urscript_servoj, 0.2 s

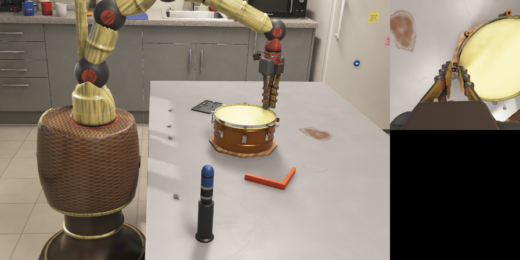R joints 4 19 32 64 0 64 52, 699 -41 139, 0 0 -100, -83 -56 0, 16. Torso joints 75. Base. Camera 264 -1623 694, 9 92 -39, 100 -8 3
servoj([0.0640, 0.3387, 0.5669, 1.1148, -0.0010, 1.1205, 0.9056])
rq_move(225)
set_torso([0.075])
set_base([0.000, 0.000, 0.0000])

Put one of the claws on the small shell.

servoj([0.0642, 0.3368, 0.5696, 1.1181, -0.0013, 1.1159, 0.9057])
rq_move(254)
